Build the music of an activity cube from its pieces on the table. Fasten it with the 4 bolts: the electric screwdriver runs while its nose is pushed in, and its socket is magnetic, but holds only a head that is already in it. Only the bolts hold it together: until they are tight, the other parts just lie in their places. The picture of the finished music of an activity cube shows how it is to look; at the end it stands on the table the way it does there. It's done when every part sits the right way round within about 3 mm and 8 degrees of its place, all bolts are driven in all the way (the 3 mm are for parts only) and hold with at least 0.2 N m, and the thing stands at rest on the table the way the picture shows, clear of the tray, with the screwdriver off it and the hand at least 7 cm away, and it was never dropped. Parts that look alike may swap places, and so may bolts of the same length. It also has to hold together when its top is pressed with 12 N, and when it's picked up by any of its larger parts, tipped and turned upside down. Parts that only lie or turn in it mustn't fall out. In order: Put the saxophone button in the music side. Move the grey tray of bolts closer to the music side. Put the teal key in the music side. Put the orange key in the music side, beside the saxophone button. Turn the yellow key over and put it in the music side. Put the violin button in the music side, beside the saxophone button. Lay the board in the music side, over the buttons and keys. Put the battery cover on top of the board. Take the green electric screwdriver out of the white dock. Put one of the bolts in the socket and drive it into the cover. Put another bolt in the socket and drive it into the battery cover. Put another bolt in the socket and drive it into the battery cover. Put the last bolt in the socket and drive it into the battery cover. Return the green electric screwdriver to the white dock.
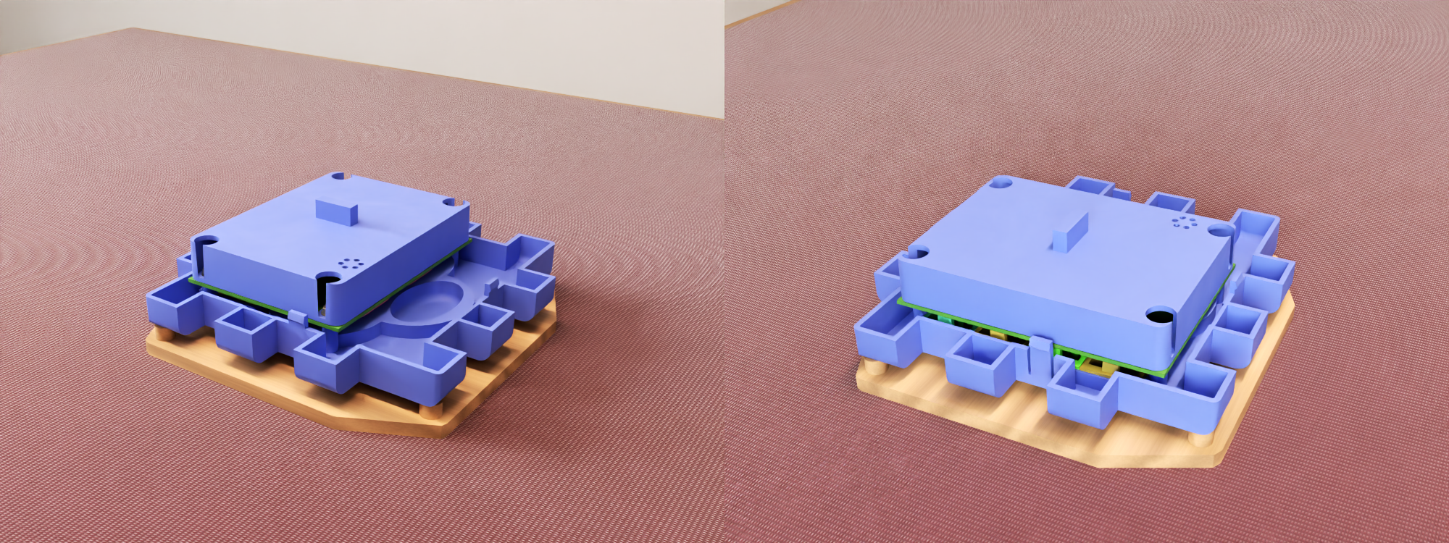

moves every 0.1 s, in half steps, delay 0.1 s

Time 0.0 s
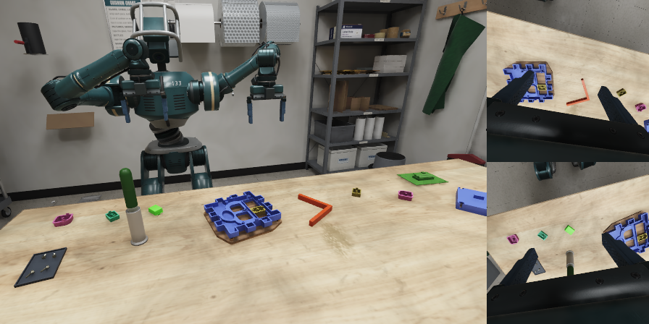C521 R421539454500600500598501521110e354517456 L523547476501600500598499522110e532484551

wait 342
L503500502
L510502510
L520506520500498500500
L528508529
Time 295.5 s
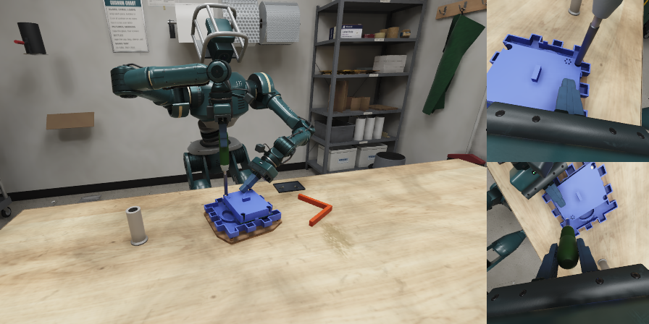C521 R486555436500600500512500401030e412507450 L499600439429561464455500590000e571569526

R501490498
R501496498
hold
hold
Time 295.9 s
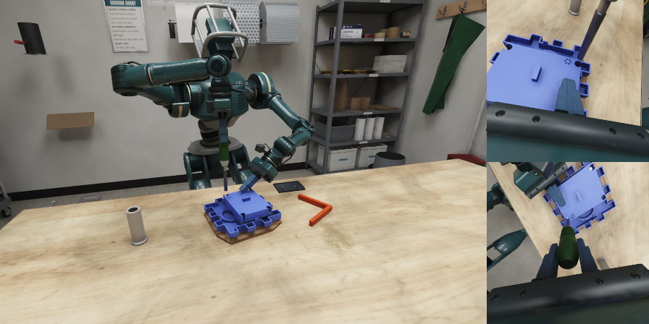C521 R486552436500600500512500401030e413506450 L499600439429561464455500590000e571569526

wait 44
L502512504
L504506505
L506498505
L508486506499504494514
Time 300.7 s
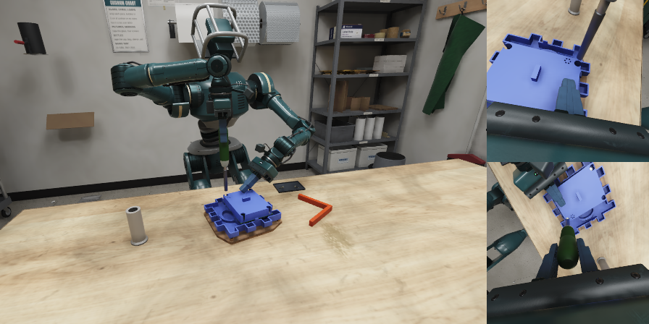C521 R486552436500600500512500401030e413506450 L499600440429561465455500589000e571569527

L511476509493508492510
L516474512487516487500
L521478516480524480500
R500498500 L523484520475532473500
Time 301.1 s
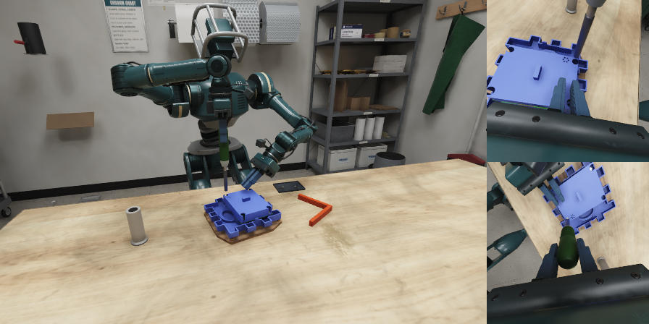C521 R486552436500600500512500401030e413506450 L501597441430563466459504591010e574567527

L525492524470540467500
L525498524465548460500
L526502525463552459500
R502494501 L528504526465554460500
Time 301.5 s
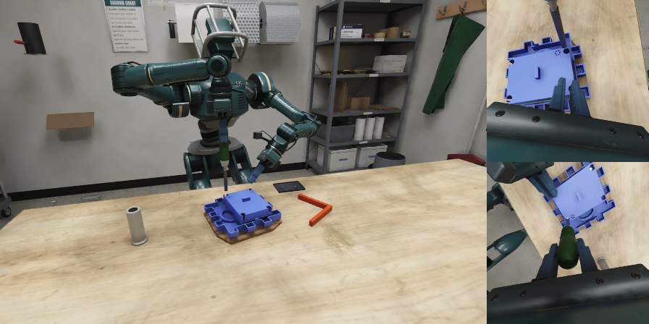C521 R486552436500600500512500401030e413506450 L507594446438572470493533594010e578562528

R508488503 L529504528466556462500
R516482505 L528502526468558463500e519470502
R528476509 L526502528471560462500
R540472513 L528502526474562465500
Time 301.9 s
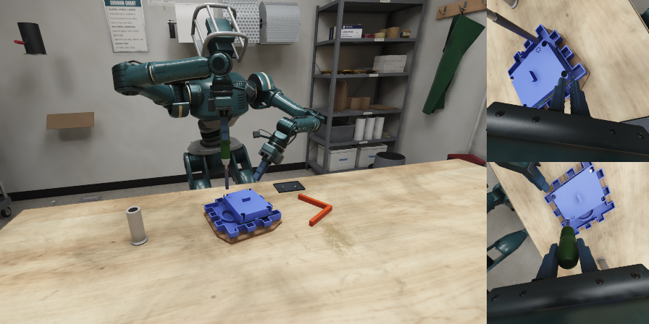C521 R487550437500600500512500401030e414505450 L512594451448581474541550576010e582557529

R554468519 L528502526476564466500
R565466520 L531502526476564466500
R571468519 L528502526479566469500
R570474521 L528504526482568468500
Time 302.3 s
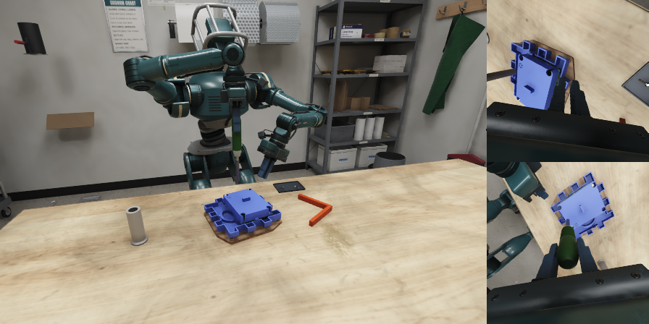C521 R498544440499600501512501401030e425502450 L518595457459589479580546539010e585552529

R558480517e556482513 L528504526483568469500
R546484512 L529504528485570471500
R530488508 L528502529488570473500
R516494505 L525502529491570473500e510474500
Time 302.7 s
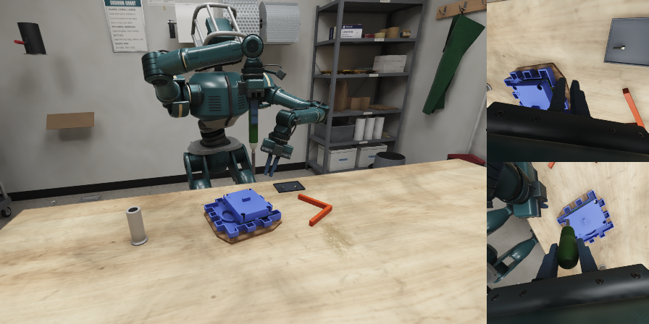C521 R511540443499600500512500401030e438498453 L524595462471594485595528488010e587548530

R506496502 L526500528492572474500
L528500529495572476500
L529500528497572478500
L529504528499572479500
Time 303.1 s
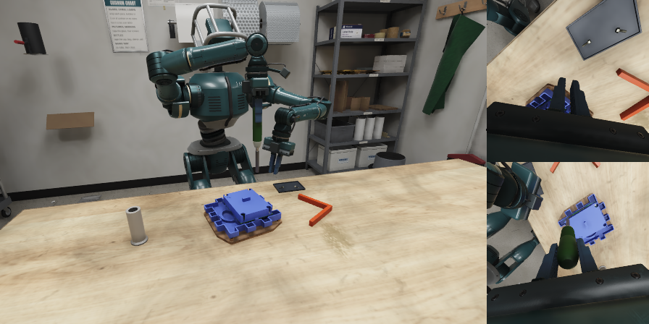C521 R513539444500600500512500401030e440498453 L529595468481598491583511446010e589544530

L526512525500566480500
L523522520502558484500
L516534515503544487500
L511544511503532490500
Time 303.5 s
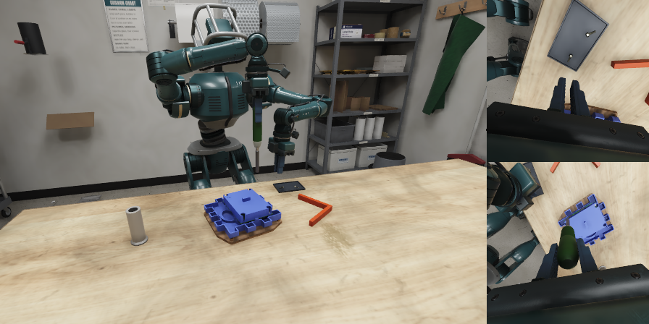C521 R513539444500600500512500401030e440498453 L536598474494600497543500410010e590542531

L507546508500520493500e497510500
L505542504500510497500
L502532501
L500522500
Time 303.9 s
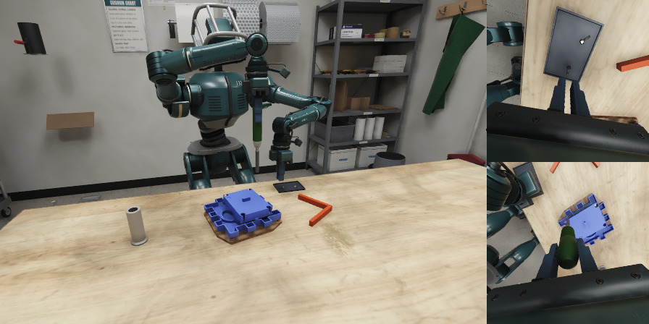C521 R513539444500600500512500401030e440498453 L537607475499600498527499404010e589544531

hold
hold
L499500502
hold
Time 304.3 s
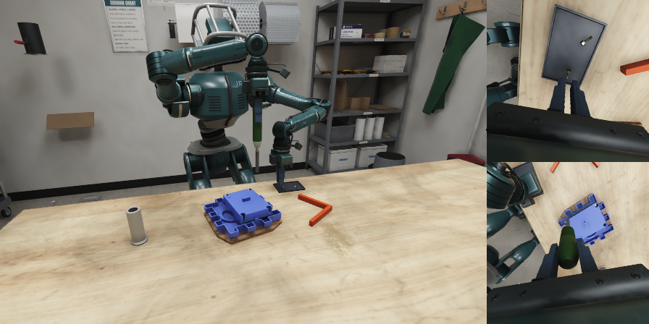C521 R513539444500600500512500401030e440498453 L537610475499600499527499404010e589545531

L500500500
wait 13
L500502500500502500500
L500504500500506500500
L499510502501510498500
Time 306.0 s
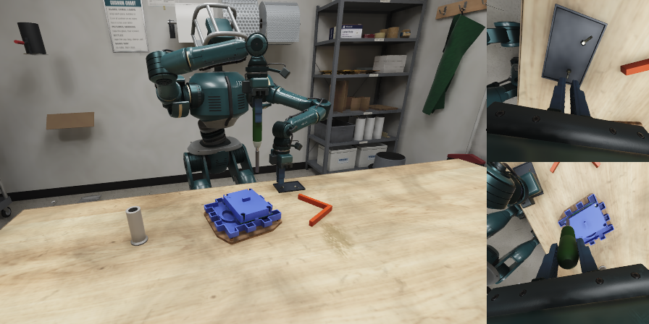C521 R513539444500600500512500401030e440498453 L537610475499600498527499404010e589545531

L499516502500512497500
L499520502500512497500
L500522500501512498500
L502518501501508498500
